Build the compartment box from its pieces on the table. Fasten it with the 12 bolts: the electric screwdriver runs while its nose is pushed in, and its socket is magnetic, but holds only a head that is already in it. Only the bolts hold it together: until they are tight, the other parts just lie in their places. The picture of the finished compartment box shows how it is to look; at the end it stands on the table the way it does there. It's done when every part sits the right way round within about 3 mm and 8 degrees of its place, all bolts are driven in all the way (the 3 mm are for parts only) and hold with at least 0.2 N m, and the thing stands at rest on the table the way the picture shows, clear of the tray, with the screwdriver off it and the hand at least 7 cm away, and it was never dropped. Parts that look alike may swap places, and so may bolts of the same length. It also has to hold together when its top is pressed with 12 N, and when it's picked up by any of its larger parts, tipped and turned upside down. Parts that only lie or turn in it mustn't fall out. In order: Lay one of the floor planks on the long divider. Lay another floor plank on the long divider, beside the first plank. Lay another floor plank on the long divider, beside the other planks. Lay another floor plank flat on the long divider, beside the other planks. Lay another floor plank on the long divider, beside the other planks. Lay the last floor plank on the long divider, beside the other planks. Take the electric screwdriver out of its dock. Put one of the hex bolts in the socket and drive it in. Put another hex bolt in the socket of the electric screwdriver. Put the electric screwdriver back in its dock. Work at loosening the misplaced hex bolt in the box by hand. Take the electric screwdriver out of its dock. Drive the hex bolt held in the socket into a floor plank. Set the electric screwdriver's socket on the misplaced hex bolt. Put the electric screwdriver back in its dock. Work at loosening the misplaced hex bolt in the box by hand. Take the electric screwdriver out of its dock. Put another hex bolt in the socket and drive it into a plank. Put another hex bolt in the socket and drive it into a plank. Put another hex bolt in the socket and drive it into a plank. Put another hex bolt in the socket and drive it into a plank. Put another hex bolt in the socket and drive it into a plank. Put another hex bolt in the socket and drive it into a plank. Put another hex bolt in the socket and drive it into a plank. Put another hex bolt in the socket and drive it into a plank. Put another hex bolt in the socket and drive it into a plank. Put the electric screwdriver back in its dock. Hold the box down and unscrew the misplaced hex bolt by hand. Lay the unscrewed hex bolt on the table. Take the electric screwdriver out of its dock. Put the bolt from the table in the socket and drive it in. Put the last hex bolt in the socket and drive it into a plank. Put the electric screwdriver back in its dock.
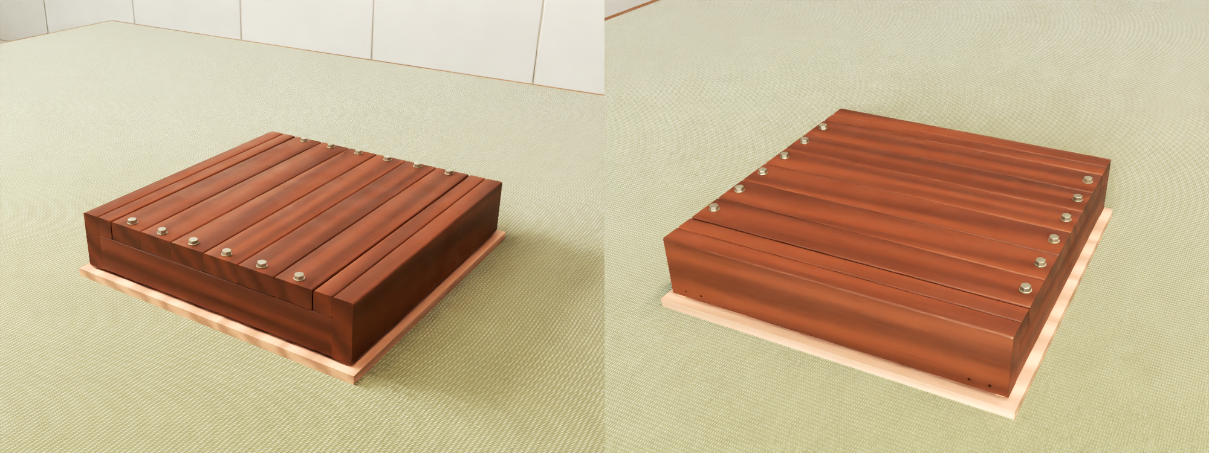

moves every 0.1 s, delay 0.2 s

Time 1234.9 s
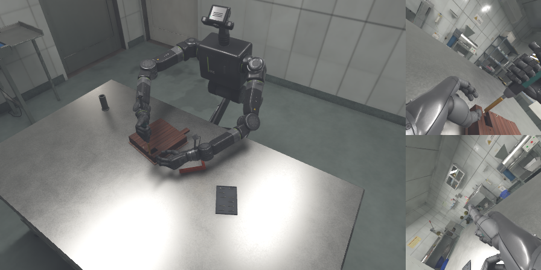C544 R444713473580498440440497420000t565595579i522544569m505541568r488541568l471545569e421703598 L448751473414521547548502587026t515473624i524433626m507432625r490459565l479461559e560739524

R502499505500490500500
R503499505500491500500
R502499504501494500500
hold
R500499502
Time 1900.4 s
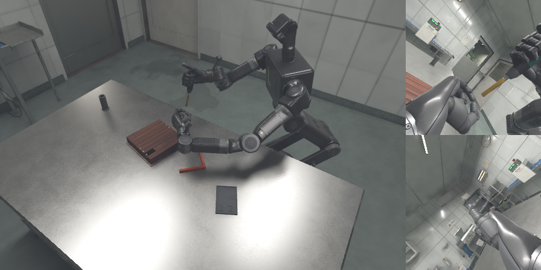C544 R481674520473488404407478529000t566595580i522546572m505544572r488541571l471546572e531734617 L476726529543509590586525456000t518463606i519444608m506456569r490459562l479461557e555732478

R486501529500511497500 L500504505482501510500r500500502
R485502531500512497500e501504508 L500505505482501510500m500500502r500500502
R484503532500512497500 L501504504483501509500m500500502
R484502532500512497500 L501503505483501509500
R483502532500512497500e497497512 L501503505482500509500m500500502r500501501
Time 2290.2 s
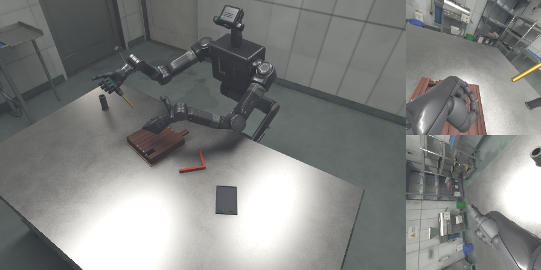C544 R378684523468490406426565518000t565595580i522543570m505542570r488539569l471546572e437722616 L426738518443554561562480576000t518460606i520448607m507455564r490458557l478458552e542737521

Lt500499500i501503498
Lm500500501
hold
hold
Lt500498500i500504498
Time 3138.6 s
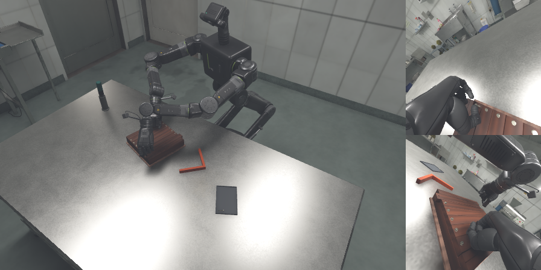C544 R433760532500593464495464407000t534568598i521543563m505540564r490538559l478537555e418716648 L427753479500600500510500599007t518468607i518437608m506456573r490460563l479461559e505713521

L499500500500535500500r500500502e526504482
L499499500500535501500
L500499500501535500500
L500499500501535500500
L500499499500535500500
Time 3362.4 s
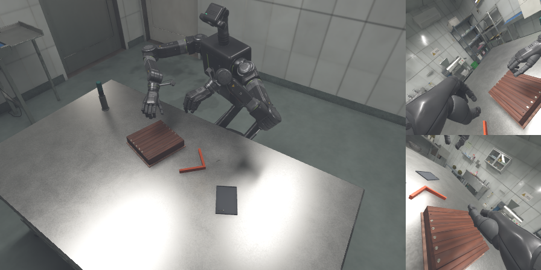C544 R433737532498594466496466406000t566595579i523579604m505582611r487573605l470565589e415703647 L483700498472595488588531537005t515468624i516439625m506457575r490460566l479461559e578711500

R494479504495504495500
R491468506492506492500
R490460508491508491500e497494515
R489455509490509490500
R489451510489510489500
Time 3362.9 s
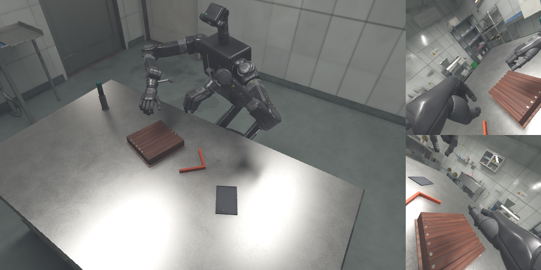C544 R432732533501592462490462408000t565595580i523581604m505584611r487578606l469569591e414703651 L483700498472595488588531537005t515468624i516439625m506457575r490460566l479461559e578711500

R489452510489510488500
R488451509488511488500e498495511
R485456510488511489500
R482463511489510489500
R477474514489510488500
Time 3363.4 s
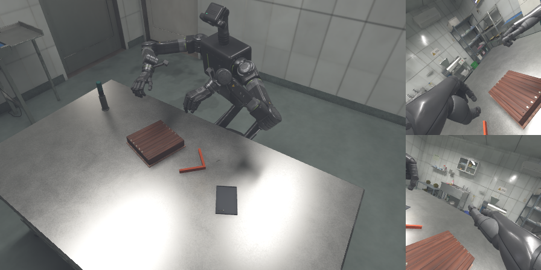C544 R425706537511581442464449422000t565595580i523581604m505584611r487578606l469569591e413700658 L483700498472595488588531537005t515468624i516439625m506457575r490460566l479461559e578711500

R472482516488510488500
R468491519488510488500
R465497521488510489500
R464501522489511489500e503519522
R463501522489511489500
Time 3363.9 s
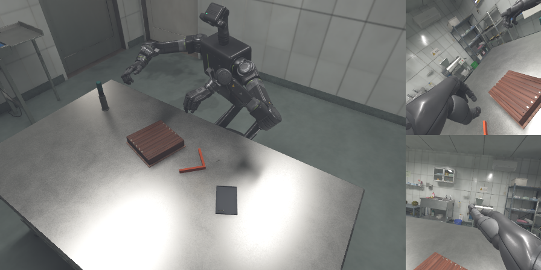C544 R413693543515565425440446441000t565595580i523581604m505584611r487578606l469569591e413705666 L483700498472595488588531537005t515468624i516439625m506457575r490460566l479461559e578711500

R463501521488511488500
R463502519488510488500
R463503519489510489500
R462503521489511489500
R464502521488510488500
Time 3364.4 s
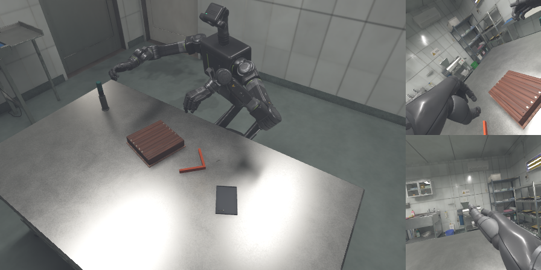C544 R395694552511547413422450463000t565595580i523581604m505584611r487578606l469569591e415715675 L483700498472595488588531537005t515468624i516439625m506457575r490460566l479461559e578711500

R464502521488510488500e507517505
R465502520488511489500
R465502521489511489500
R466502520489510488500
R464501520488511488500
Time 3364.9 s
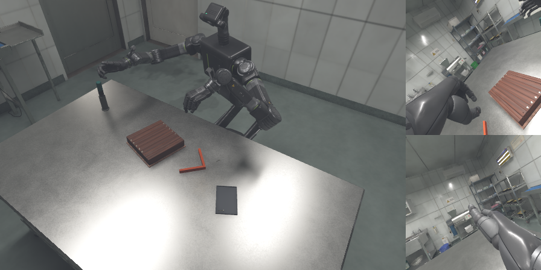C544 R374695562501525403407464490000t565595580i523581604m505584611r487578606l469569591e419725678 L483700498472595488588531537005t515468624i516439625m506457575r490460566l479461559e578711500

R464501518488511488500e505513490
R464502518489511489500
R467501517490510490500
R472501516491508491500
R480500512493506493500
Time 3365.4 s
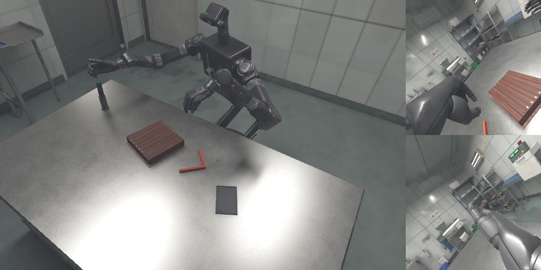C544 R355695572486507401402485513000t565595580i523581604m505584611r487578606l469569591e422732675 L483700498472595488588531537005t515468624i516439625m506457575r490460566l479461559e578711500

R486500509495505495500
R493499505
hold
hold
hold
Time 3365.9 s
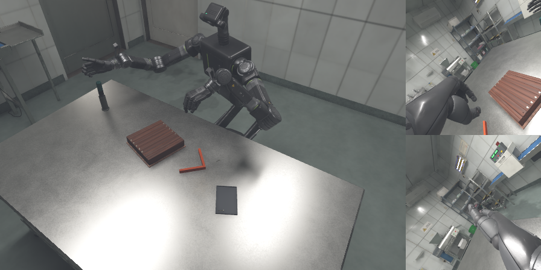C544 R344696577476498403403499524000t565595580i523581604m505584611r487578606l469569591e423734671 L483700498472595488588531537005t515468624i516439625m506457575r490460566l479461559e578711500

R500499501
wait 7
R501499501
R502502501
R502507501
R502514501
R502519500e506510502
R502523500
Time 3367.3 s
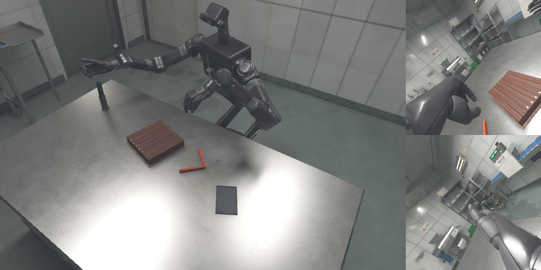C544 R344698577476499403403498524000t565595580i523581604m505584611r487578606l469569591e423735671 L483700498472595488588531537005t515468624i516439625m506457575r490460566l479461559e578711500

R502527501
R501529501
R499529501499500500500
R499526500
R499524499
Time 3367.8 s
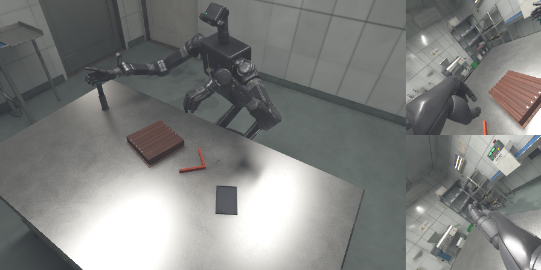C544 R345712577476498403403498524000t565595580i523581604m505584611r487578606l469569591e427742672 L483700498472595488588531537005t515468624i516439625m506457575r490460566l479461559e578711500

R499519499e504505499
R499514499
R499509500
R499506499
R499503500
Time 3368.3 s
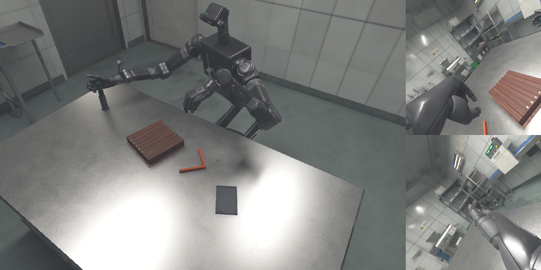C544 R344722576476498403403498524000t565595580i523581604m505584611r487578606l469569591e430746671 L483700498472595488588531537005t515468624i516439625m506457575r490460566l479461559e578711500

hold
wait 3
Ri500493498m500493497r500494497l500495497
Ri500486493m500486492r500487492l501489493
Ri500487493m500486492r500487492l501490493
Ri500489491m500488491r501488491l501491492
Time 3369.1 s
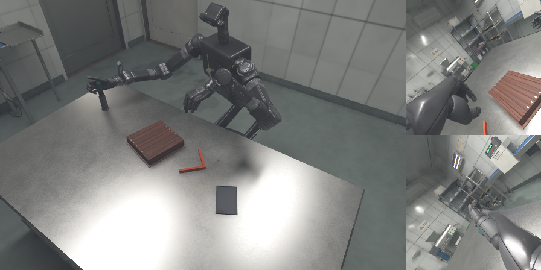C544 R343724576476498403403499524000t565595580i523579604m505582610r487577605l469568591e431746670 L483700498472595488588531537005t515468624i516439625m506457575r490460566l479461559e578711500

Ri500491491m500489490r501490490l501492492
Ri499492490m500491489r500491490l501493491
Ri499493490m500492489r500493489l500500501
R500499500i500494490m500494489r500494489
R500498500i501494490m500493488r500494489
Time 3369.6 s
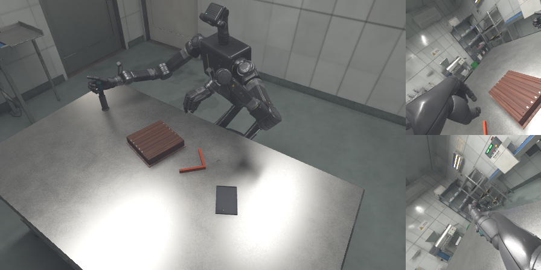C544 R343724576476498403403499524000t565595580i522559589m505561594r488556589l471552578e431746670 L483700498472595488588531537005t515468624i516439625m506457575r490460566l479461559e578711500

R499499499i500494489m500493488r500494488
R499499498i500501501m500494488r500501501
Ri499500500m500500501r501500500l500499499
R500499500m500500499
Ri500500499m500500499r500500499l500499498
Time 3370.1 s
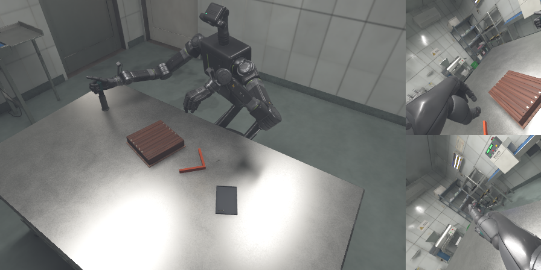C544 R343724575476498403403498524000t565595580i523551576m505550576r488548575l470554581e431746669 L483700498472595488588531537005t515468624i516439625m506457575r490460566l479461559e578711500

Ri500500498m500500499r499500499l500499498
Ri500499498m500500498r499499498l500498498
Ri500499498l500499498
Ri500499498m500499497r500499498l500499498
Ri500499498r500499498
